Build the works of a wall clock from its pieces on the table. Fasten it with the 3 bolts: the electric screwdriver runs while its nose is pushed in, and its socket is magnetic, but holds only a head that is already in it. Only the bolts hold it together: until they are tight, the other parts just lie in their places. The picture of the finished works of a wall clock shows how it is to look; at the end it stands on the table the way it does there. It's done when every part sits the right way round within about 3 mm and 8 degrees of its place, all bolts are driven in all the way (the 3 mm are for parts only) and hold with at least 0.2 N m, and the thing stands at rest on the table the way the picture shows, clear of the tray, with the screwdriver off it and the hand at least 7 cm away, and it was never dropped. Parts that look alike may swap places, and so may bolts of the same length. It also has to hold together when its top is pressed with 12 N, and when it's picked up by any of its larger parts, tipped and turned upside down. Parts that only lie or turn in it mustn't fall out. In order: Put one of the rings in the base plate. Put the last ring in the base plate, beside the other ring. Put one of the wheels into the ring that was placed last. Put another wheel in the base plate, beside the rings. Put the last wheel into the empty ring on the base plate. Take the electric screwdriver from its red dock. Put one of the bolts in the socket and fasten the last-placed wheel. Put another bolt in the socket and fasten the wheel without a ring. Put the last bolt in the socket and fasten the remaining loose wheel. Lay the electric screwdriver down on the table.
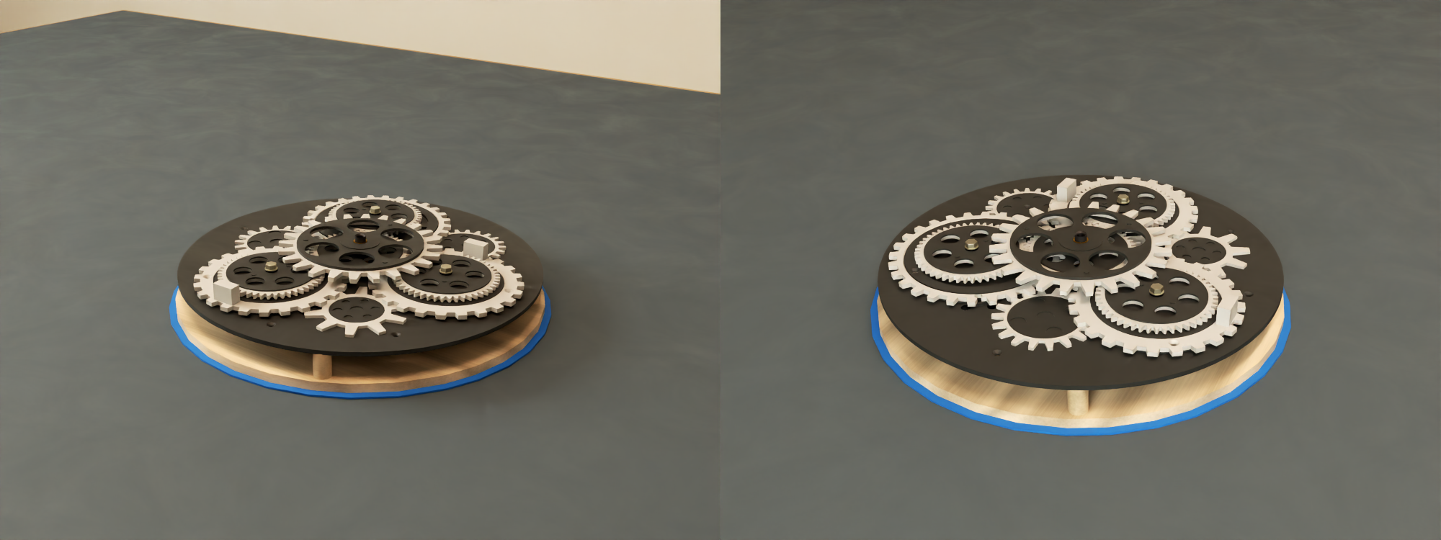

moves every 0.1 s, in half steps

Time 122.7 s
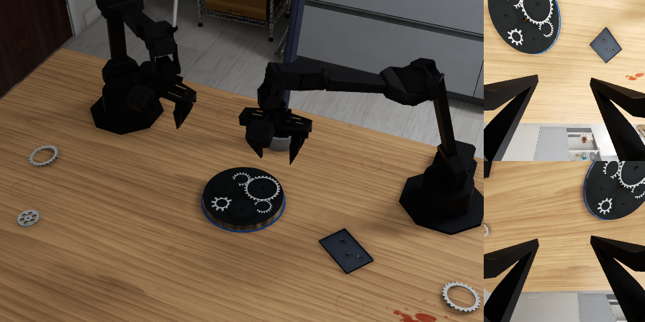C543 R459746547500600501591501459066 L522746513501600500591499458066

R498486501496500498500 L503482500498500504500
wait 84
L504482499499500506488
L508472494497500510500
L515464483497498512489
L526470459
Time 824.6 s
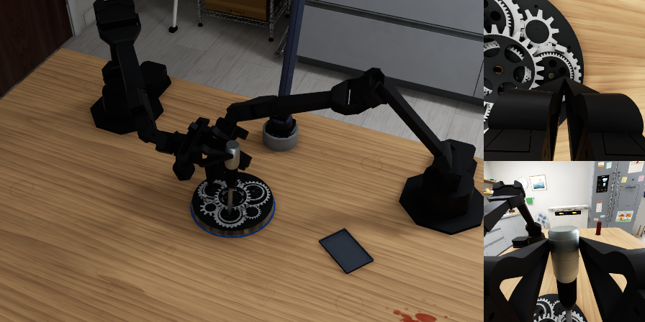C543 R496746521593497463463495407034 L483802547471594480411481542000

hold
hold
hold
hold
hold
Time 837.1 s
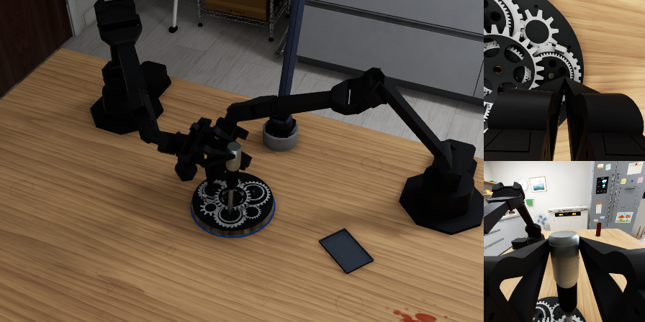C543 R497746520593496463463495407034 L483802547471594480411481542000

hold
hold
hold
hold
hold
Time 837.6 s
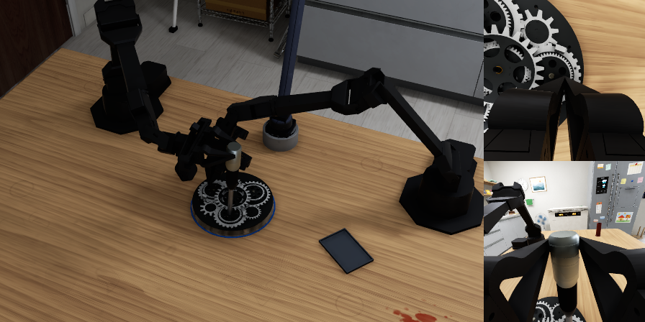C543 R497746520593496463463495407034 L483802547471594480411481542000

hold
hold
hold
hold
hold
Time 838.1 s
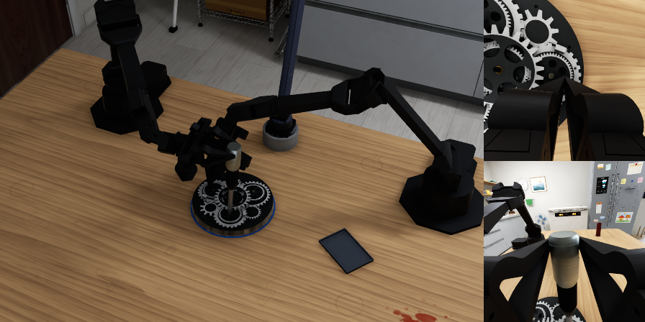C543 R497746520593496463463495407034 L483802547471594480411481542000

hold
hold
hold
hold
hold
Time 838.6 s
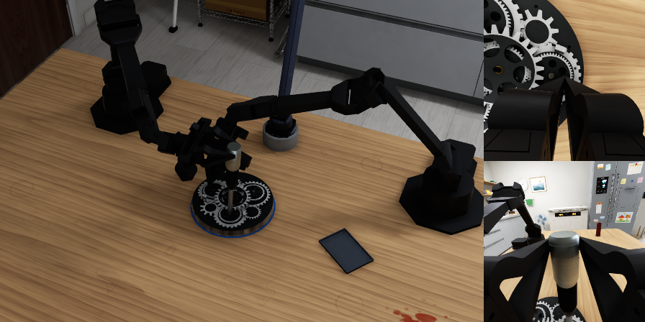C543 R497746520593496463463495407034 L483802547471594480411481542000

hold
hold
hold
hold
hold
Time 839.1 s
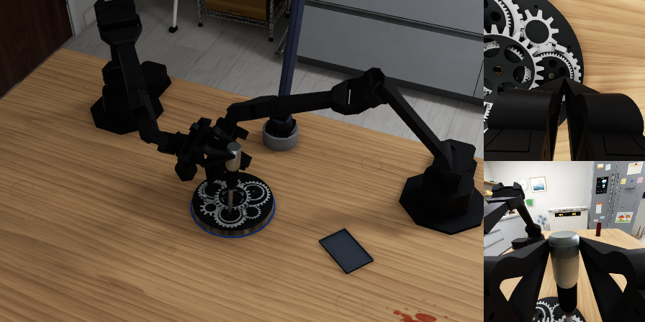C543 R497746520593496463462495407034 L483802547471594480411481542000

hold
hold
hold
hold
R504506502501500502500
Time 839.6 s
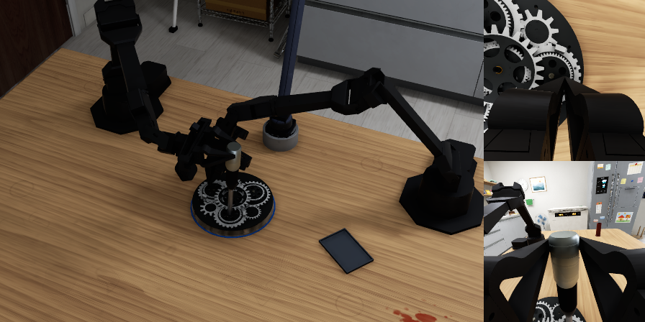C543 R497746520593496463463495407034 L483802547471594480411481542000

R502498506
R502496506500500500500
R504494505
R504492505
R505490503
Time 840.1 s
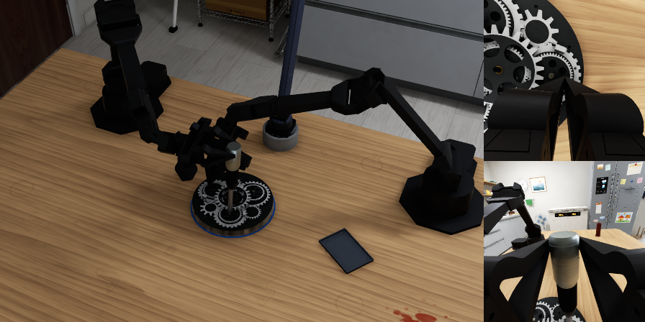C543 R497745520593496463462495408034 L483802547471594480411481542000

R507490502499500498500
R507488502
R507486502
R510486503
R510484503
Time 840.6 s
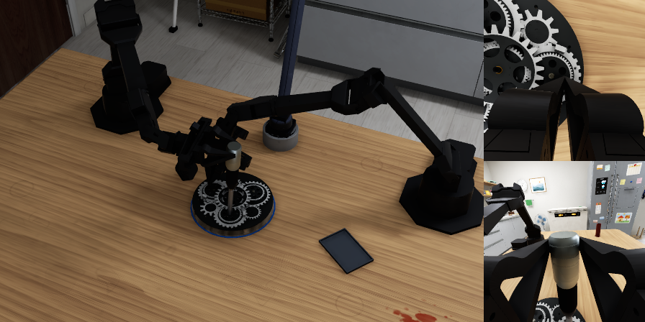C543 R497745520592495462462495408034 L483802547471594480411481542000

hold
R508484504498500497500
hold
R508486504
hold
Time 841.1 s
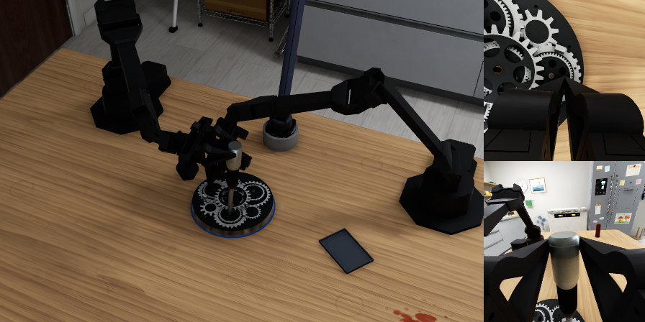C543 R498745520592495462462495408034 L483802547471594480411481542000

R507488502499498498500
hold
hold
hold
hold
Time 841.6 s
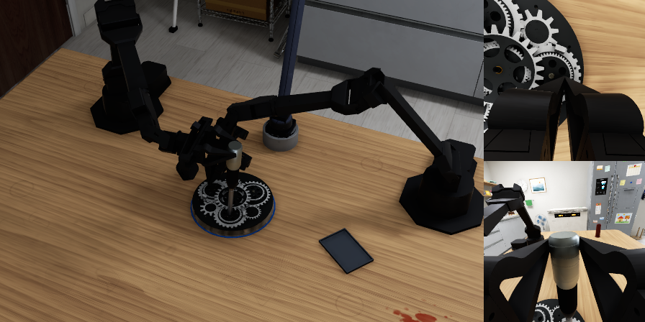C543 R498745520592495462462495408034 L483802547471594480411481542000

hold
hold
hold
hold
hold
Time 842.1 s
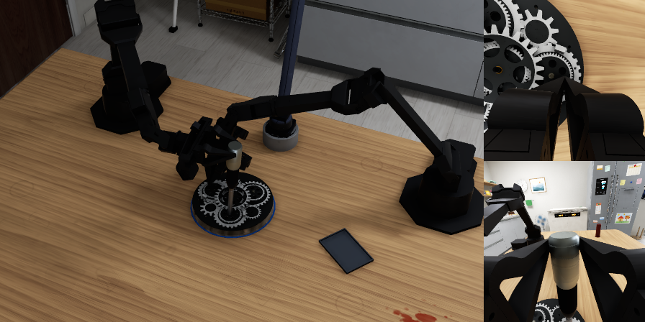C543 R498745520592495462462495408034 L483802547471594480411481542000

hold
hold
hold
hold
R507488502
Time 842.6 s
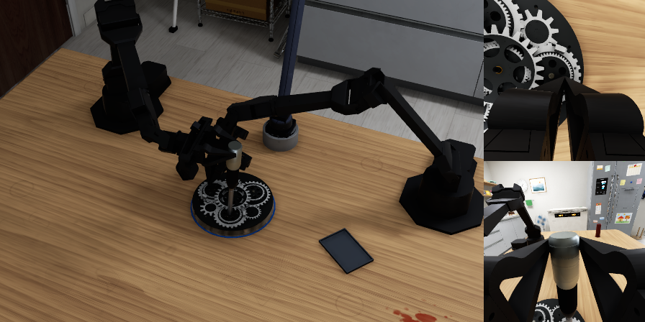C543 R498745520593495462462495408034 L483802547471594480411481542000

hold
hold
hold
hold
hold
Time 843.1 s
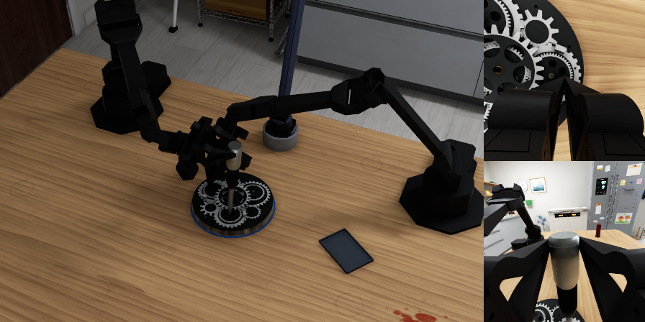C543 R498745520593495462462495408034 L483802547471594480411481542000

hold
hold
hold
hold
hold
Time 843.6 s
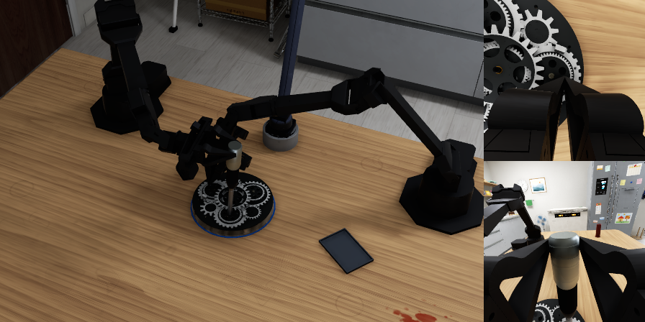C543 R498745520593495462462495408034 L483802547471594480411481542000

hold
hold
hold
hold
hold
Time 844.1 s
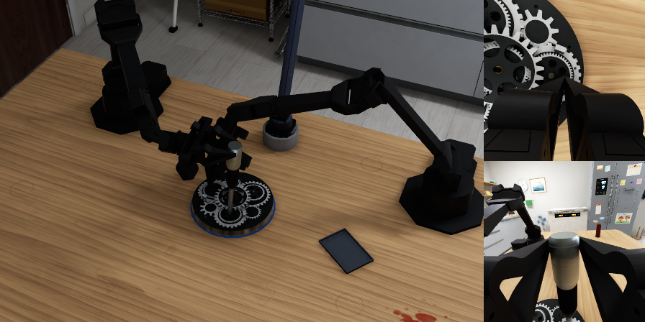C543 R498745520593495462462495408034 L483802547471594480411481542000

hold
hold
hold
hold
hold
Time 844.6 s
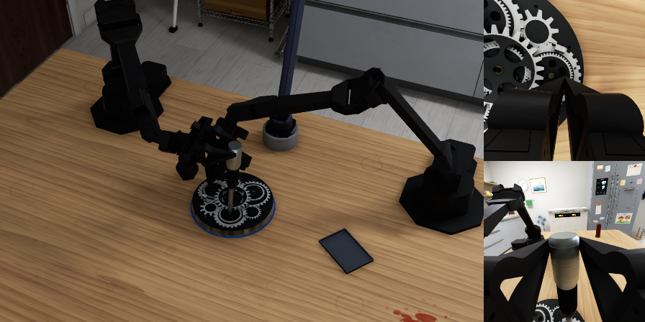C543 R498745520593495462462495408034 L483802547471594480411481542000

hold
hold
hold
hold
hold
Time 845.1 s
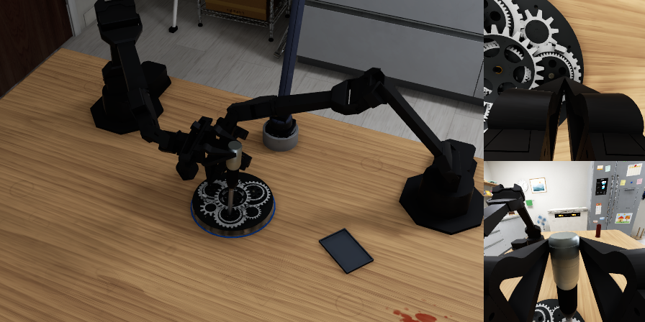C543 R498745520593495462462495408034 L483802547471594480411481542000

hold
hold
hold
hold
hold
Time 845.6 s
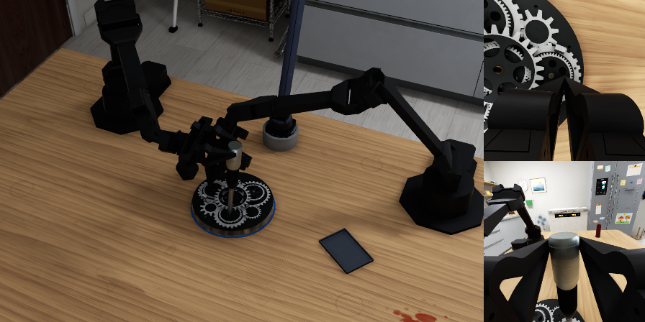C543 R498745520593495462462495408034 L483802547471594480411481542000

hold
hold
hold
hold
hold
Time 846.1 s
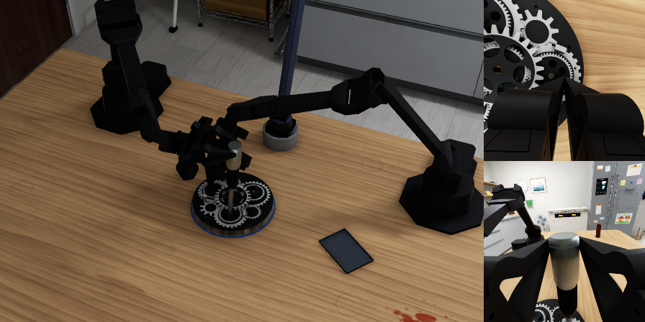C543 R498745520593495463462495408034 L483802547471594480411481542000

R507490499
R509490498
R512490496
R515492493
R516492495
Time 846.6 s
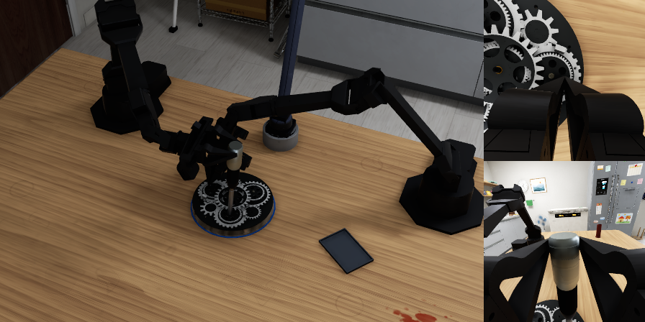C543 R498744520593495463463495407034 L483802547471594480411481542000

R515492493
R516492495
hold
hold
hold
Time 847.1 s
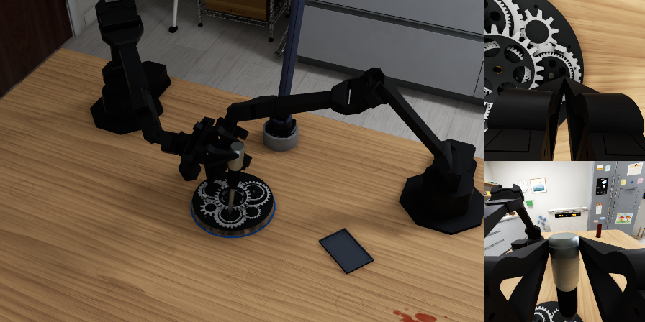C543 R499744519593495463463495407034 L483802547471594480411481542000

hold
R512490498
hold
hold
hold
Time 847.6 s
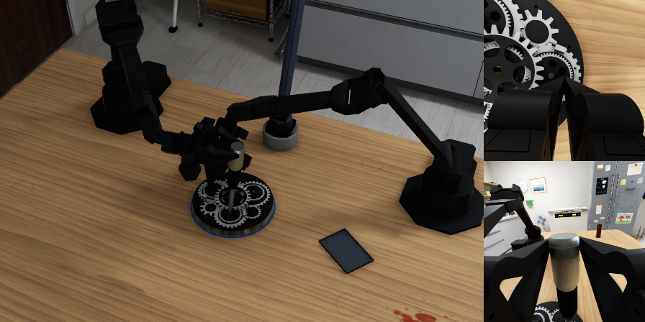C543 R499744519593495463462495407034 L483802547471594480411481542000

hold
hold
hold
hold
hold
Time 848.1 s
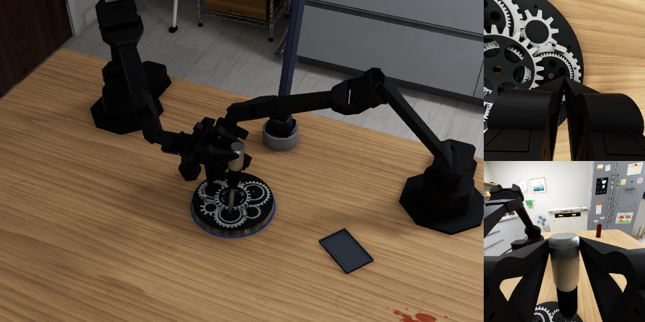C543 R499744519593495463462495407034 L483802547471594480411481542000

hold
hold
hold
hold
hold
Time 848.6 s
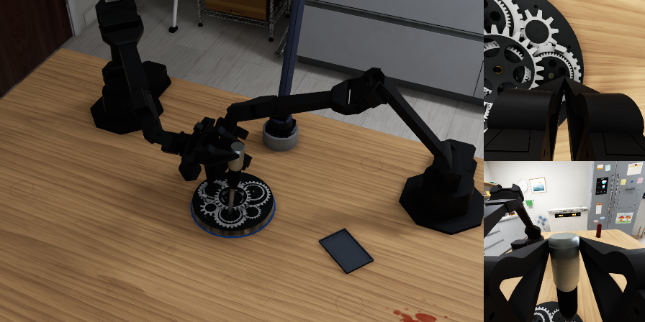C543 R499744519593495463462495407034 L483802547471594480411481542000

hold
hold
hold
hold
hold
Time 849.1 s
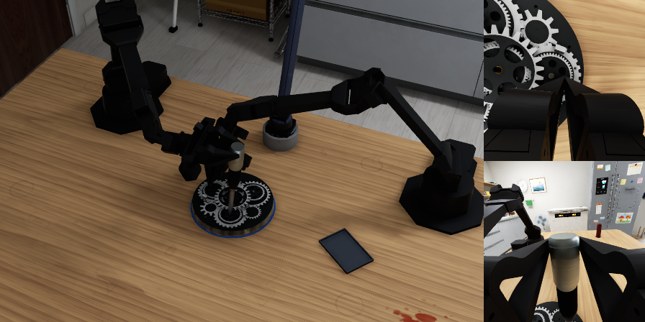C543 R499744519593495463462495407034 L483802547471594480411481542000

hold
hold
hold
hold
hold
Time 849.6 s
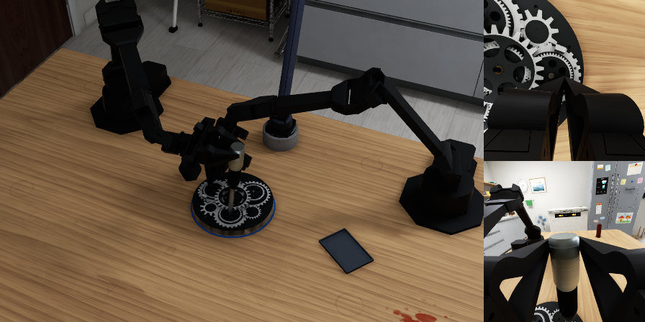C543 R499744519593495463462495407034 L483802547471594480411481542000

hold
hold
hold
hold
hold
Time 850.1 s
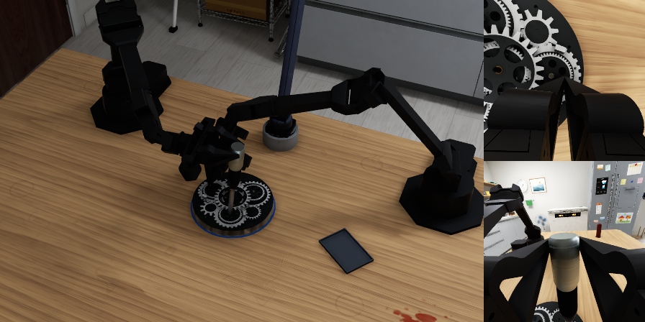C543 R499744519593495463462495407034 L483802547471594480411481542000

hold
hold
hold
hold
hold
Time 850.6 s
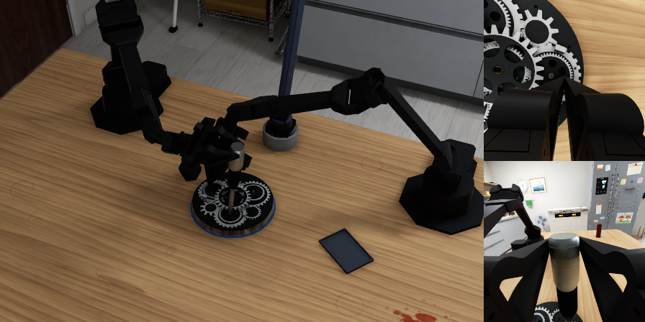C543 R499744519593495463462495407034 L483802547471594480411481542000

hold
hold
hold
hold
hold
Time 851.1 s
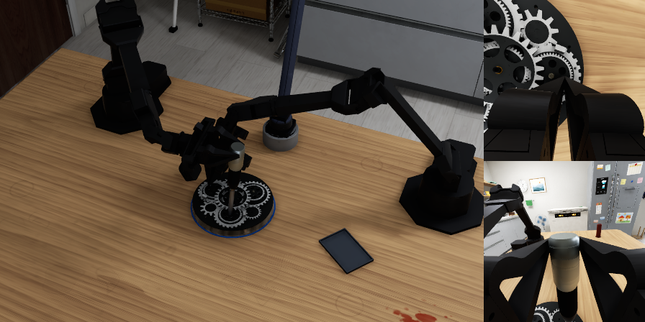C543 R499744519593495463462496407034 L483802547471594480411481542000

hold
hold
hold
hold
hold
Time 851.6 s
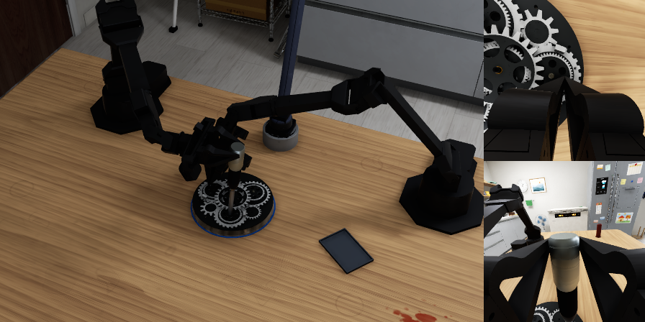C543 R499744519593495463462496407034 L483802547471594480411481542000

hold
hold
hold
hold
R510490500
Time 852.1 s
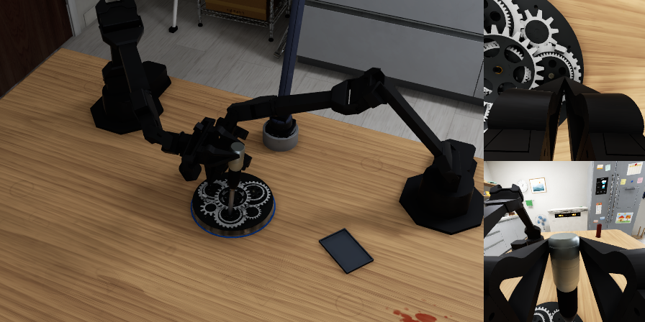C543 R499744519593495463462496407034 L483802547471594480411481542000

R512490498
R513490497
R516490495
R518490493
hold
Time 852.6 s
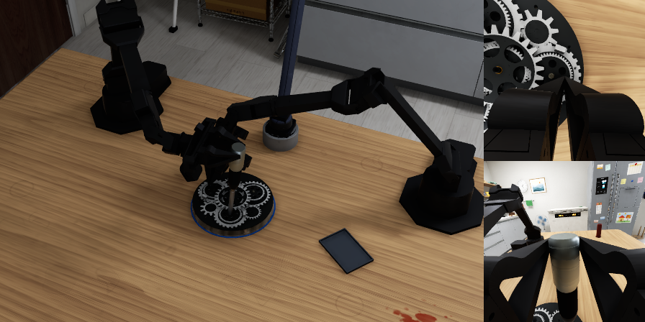C543 R500744518593495463463496407034 L483802547471594480411481542000

R515492493
hold
hold
hold
hold
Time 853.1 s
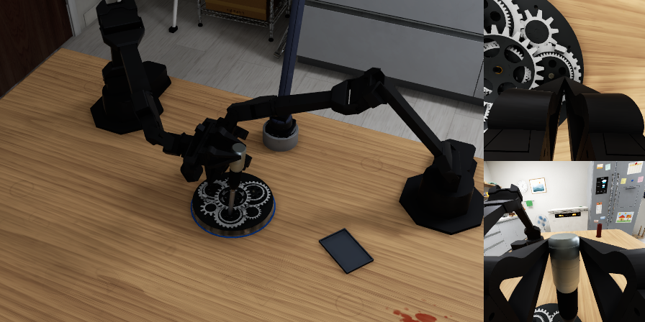C543 R500744518593495463463496407034 L483802547471594480411481542000

hold
hold
hold
hold
hold
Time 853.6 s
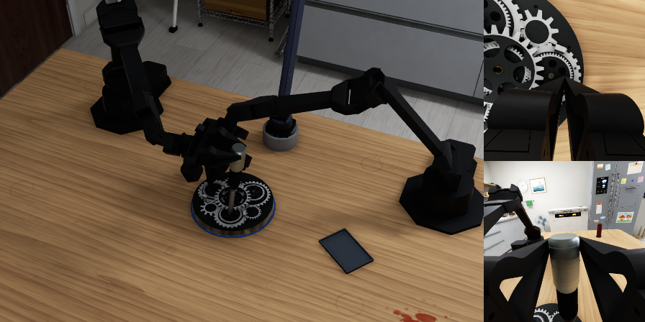C543 R500744518593495463463496407034 L483802547471594480411481542000

hold
hold
hold
L537598496503496475500
hold
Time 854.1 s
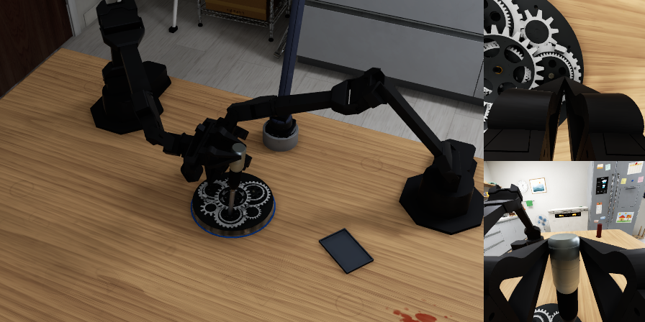C543 R500744518593495463463496407034 L483802547471594480411482542000

hold
hold
hold
hold
hold
